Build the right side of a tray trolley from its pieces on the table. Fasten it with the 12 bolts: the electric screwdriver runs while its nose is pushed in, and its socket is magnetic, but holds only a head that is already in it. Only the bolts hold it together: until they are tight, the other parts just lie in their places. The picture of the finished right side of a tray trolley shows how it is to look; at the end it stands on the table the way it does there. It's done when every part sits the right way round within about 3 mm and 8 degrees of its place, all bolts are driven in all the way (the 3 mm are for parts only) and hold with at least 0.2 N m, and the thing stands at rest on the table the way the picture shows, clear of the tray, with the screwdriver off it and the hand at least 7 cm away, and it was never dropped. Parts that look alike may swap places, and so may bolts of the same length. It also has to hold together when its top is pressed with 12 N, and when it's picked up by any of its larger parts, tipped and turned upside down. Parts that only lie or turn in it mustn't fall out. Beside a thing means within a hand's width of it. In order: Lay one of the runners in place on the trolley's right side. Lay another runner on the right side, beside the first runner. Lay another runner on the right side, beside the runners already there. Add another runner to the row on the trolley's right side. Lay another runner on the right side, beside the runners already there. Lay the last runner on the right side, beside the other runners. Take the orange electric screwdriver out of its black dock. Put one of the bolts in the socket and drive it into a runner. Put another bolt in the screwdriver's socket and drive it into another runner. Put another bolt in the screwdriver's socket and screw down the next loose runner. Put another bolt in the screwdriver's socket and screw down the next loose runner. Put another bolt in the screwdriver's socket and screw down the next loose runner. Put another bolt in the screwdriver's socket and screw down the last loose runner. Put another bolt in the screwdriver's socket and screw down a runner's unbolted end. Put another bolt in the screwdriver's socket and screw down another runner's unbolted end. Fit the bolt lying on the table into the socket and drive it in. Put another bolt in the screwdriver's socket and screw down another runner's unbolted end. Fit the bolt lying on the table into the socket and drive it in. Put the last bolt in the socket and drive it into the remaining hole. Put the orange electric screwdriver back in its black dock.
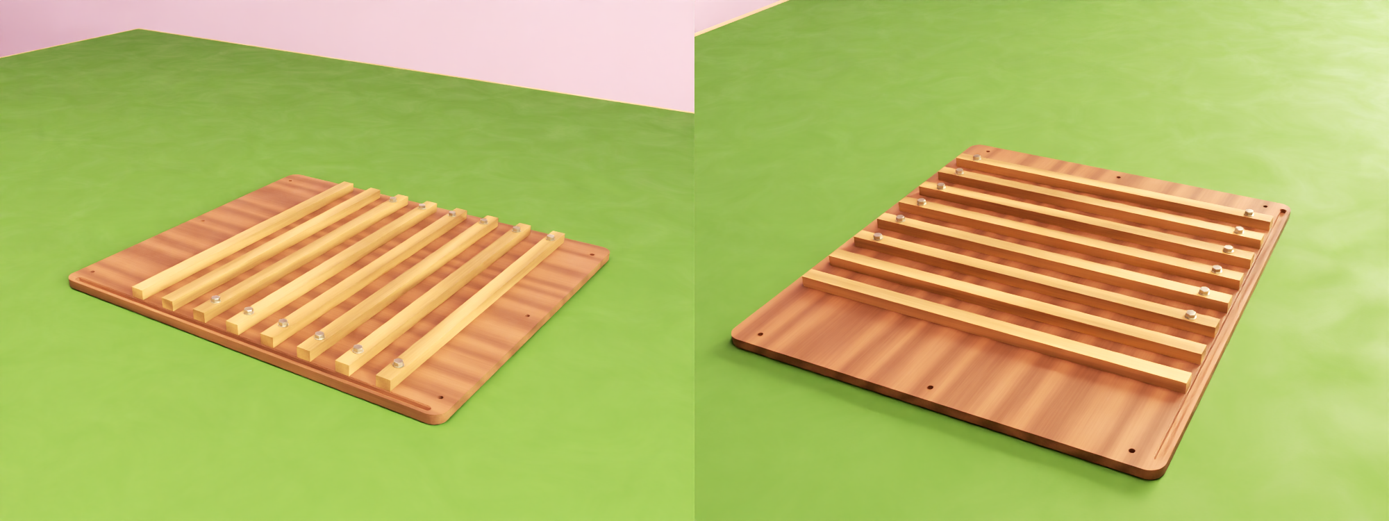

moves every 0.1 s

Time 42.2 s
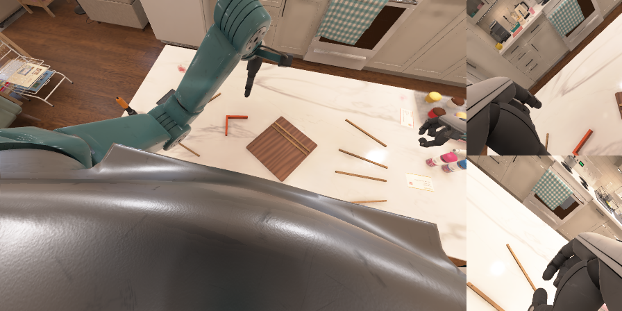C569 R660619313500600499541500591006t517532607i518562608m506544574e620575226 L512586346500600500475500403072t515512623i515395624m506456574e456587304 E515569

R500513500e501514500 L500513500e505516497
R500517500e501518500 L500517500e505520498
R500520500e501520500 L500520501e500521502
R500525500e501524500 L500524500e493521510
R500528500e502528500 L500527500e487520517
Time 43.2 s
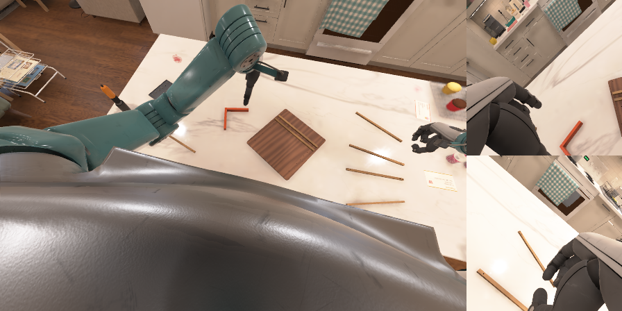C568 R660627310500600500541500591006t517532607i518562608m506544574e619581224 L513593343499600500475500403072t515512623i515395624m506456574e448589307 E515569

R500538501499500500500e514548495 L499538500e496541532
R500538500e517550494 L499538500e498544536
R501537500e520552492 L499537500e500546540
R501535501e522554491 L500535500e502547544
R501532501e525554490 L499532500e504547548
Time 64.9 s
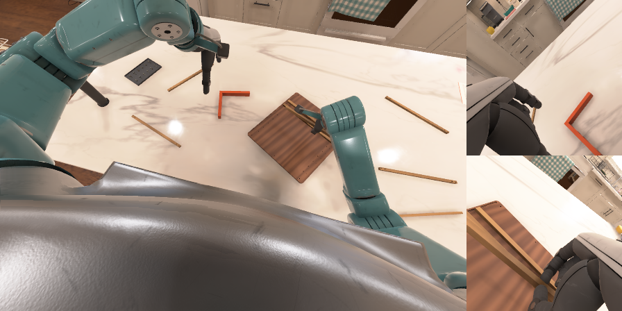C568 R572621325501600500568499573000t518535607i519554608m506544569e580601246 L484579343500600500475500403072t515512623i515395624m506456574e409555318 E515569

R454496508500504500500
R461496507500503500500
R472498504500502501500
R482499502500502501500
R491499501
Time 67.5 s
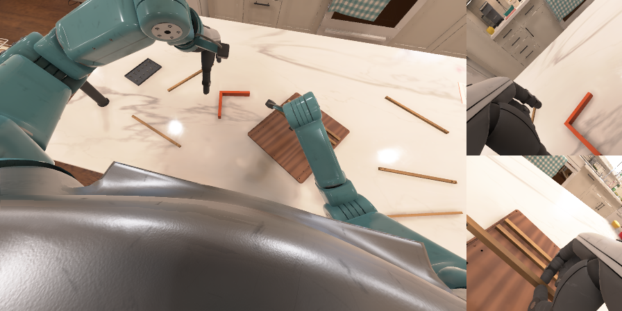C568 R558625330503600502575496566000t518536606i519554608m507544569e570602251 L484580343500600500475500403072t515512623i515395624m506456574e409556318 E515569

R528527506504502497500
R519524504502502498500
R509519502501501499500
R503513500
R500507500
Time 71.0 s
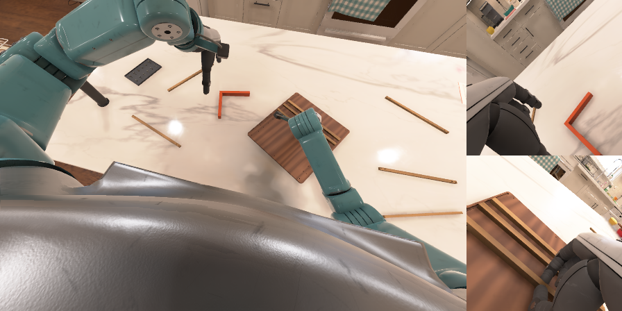C568 R567637332507600505576492565000t518536607i519554608m506544569e574603246 L484580343500600500475500403072t515512623i515395624m506456574e409556318 E515569

R501500499500498500500t500502499m500500501
hold
R500501499
hold
hold
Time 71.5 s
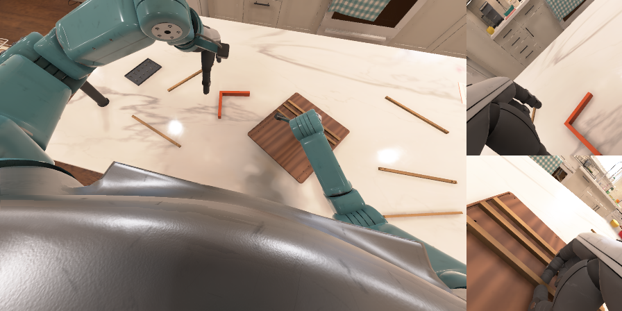C568 R567637332506600506575491566000t518536606i519554608m506544569e574603245 L484580343500600500475500403072t515512623i515395624m506456574e409556318 E515569

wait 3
Rm500500501
Rt500501499
Rt500501500
Rt500501500i500499500
R500500500t500499500i500501500m500500499
hold
Rt500497500i500503500
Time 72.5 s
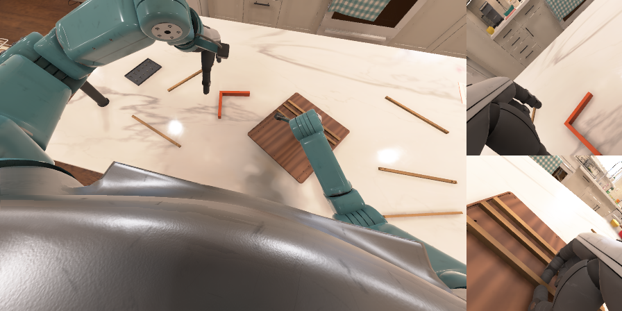C568 R567637331506600505575492566000t518535606i519555608m506544569e574603246 L484580343500600500475500403072t515512623i515395624m506456574e409556318 E515569

Rt500497500i500503500
Rt500496501i499504500
Rt500497500
hold
Rt500498500i500501500
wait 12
Rt501500501
hold
hold
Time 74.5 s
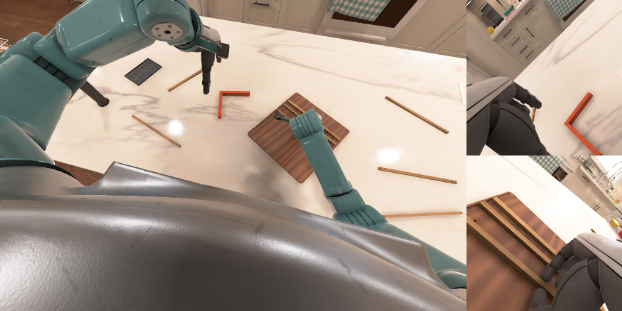C568 R567637332506600506575492566006t518531606i518559608m506544569e574603246 L484580343500600500475500403072t515512623i515395624m506456574e409556318 E515569

R500500501
hold
Rt500499500
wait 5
Rt499500500
hold
R500500499502500498500
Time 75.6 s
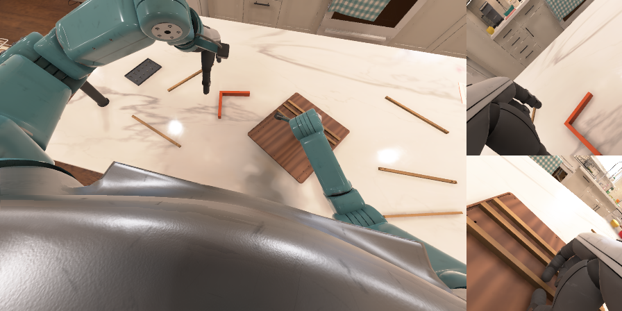C568 R567637332507600506575491566006t518530607i518559608m506544569e574603246 L484580343500600500475500403072t515512623i515395624m506456574e409556318 E515569

R499499499505500495500
R500499500506500494500t500501500i500502500m500500501e503500497
R502499503505500494500
R504499504503500496500
R503499503t500501500m500500502
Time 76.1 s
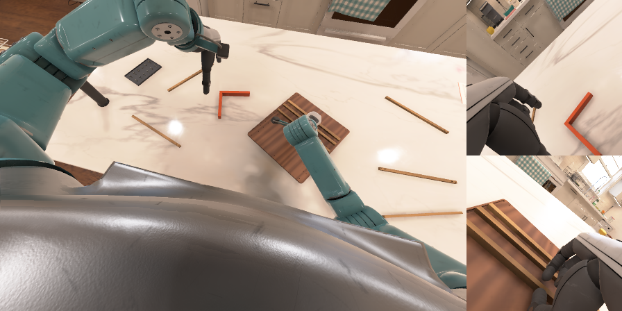C568 R568636333515598513574480565006t518531607i518561608m506544570e575603244 L484580343500600500475500403072t515512623i515395624m506456574e409556318 E515569

R503498502
R503498502t500501500m500500502
R503498502m500500502
R503499502
R502499502
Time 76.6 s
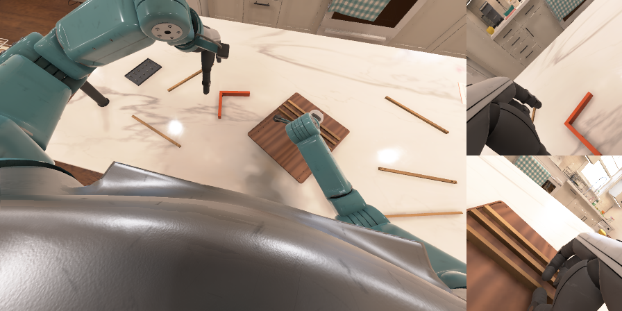C568 R570635334515598514574479565006t518532607i518561608m506543573e576603245 L484580343500600500475500403072t515512623i515395624m506456574e409556318 E515569

R502499502
R501498502499500501500t500501500
R501498500497500503500t500500499i500501500
R498499499495500506500t500497500i500503500m500500501
R496501498493500508500i499503500
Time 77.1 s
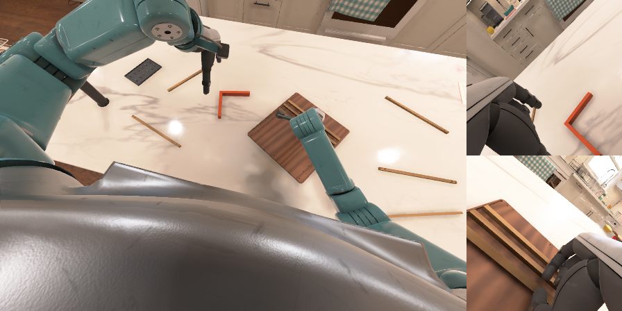C568 R569635334509599508575488565007t518531606i518563608m506543574e576602247 L484580343500600500475500403072t515512623i515395624m506456574e409556318 E515569

R496503497494500506500
R497504497
R497504498
R497502498
R498501498
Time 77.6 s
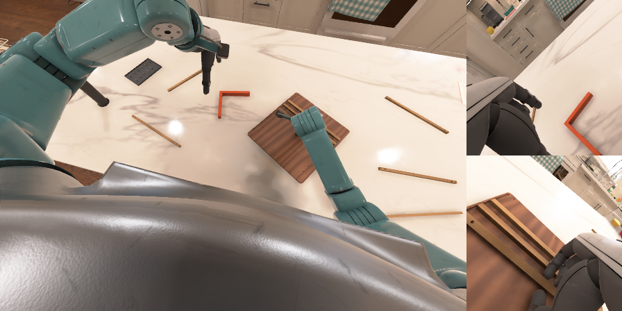C568 R568636332506600504575493566010t518529607i517564608m506543574e575603247 L484580343500600500475500403072t515512623i515395624m506456574e409556318 E515569

hold
R499498499499500501500
R499494500498500503500
R496492504498500503500
R490492508498500502500
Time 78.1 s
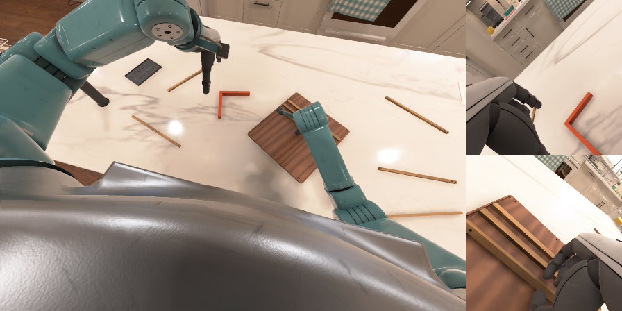C568 R566634333502600502575497566010t518529607i517564608m506543574e574602248 L484580343500600500475500403072t515512623i515395624m506456574e409556318 E515569

R486493510498500502500
R485492511
R490494508499500501500
hold
R499500500
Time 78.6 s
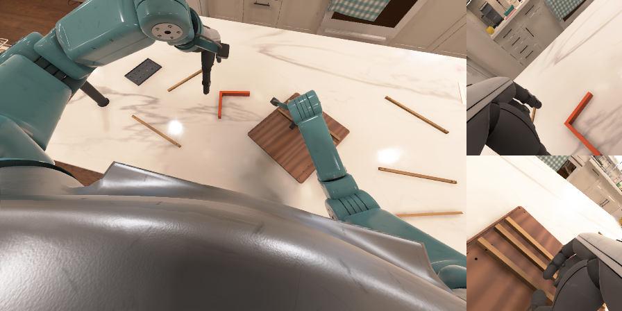C568 R561631337500600500575500566010t518529607i517564608m506543574e570601254 L484580343500600500475500403072t515512623i515395624m506456574e409556318 E515569

hold
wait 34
R502500499501500499500t500501500i500499500
R507501495503499497500
R512502491504498495500
R515504490506498493500i500499499m500500499
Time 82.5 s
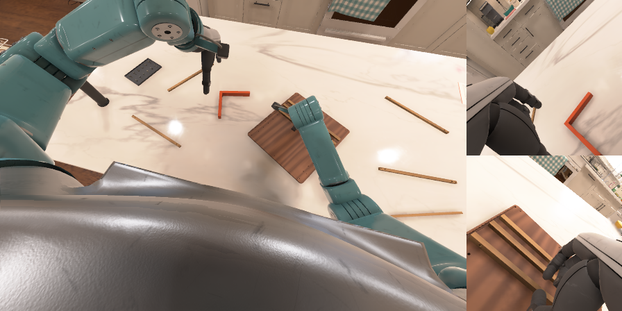C568 R564632335504600503574494567009t518530607i518564608m506543574e572602251 L484580343500600500475500403072t515512623i515395624m506456574e409556318 E515569

R513507491506499493500e514503483
R508510495
R503511498501500499500m500500499
R501508500
R500505500
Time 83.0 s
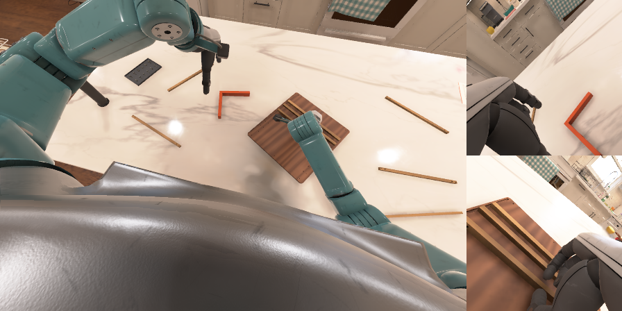C568 R568636333511599509573486567008t518530607i518563607m507543573e576603245 L484580343500600500475500403072t515512623i515395624m506456574e409556318 E515569

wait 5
Rt500502499i500498500m500500499
Rm500500498
Rm500500497
Rt500502500i500499500
Ri500499500m500500498
hold
Ri500499500
Rt500501500i500499500m500500499
Ri500499500
Rt500501500i500499500
Rt500501499
Rt500501499i500499499
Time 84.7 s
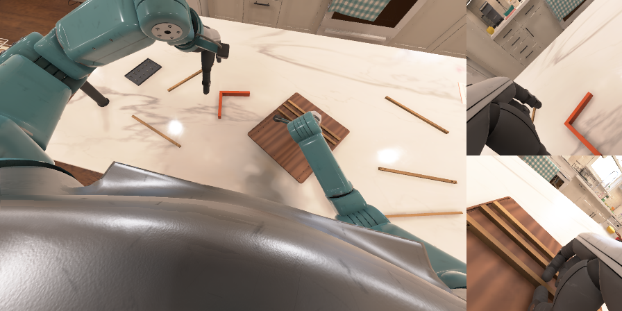C568 R568636333511599509573486567001t518535605i518559607m507543568e576603245 L484580343500600500475500403072t515512623i515395624m506456574e409556318 E515569

Ri500499500
Rt500501500
Ri500499500
Ri500499500
Rt500501500
Ri500499500
Rt500501500
Ri500499500
Rt500501500
hold
Ri500499500
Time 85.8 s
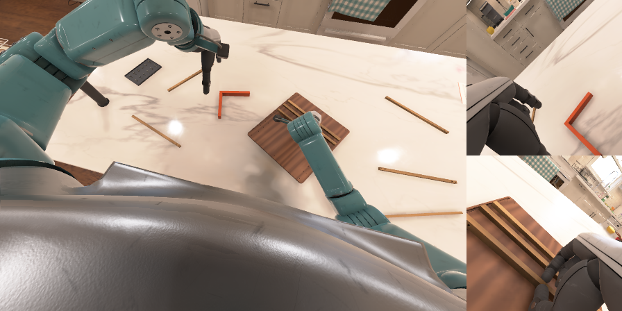C568 R568636333511599509573486567000t518536606i518557607m507543568e576603245 L484580343500600500475500403072t515512623i515395624m506456574e409556318 E515569

hold
Rt500501500
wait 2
R500498500i500499499
R500496500
R500492500
R499490499499500501500t500501499i500499500
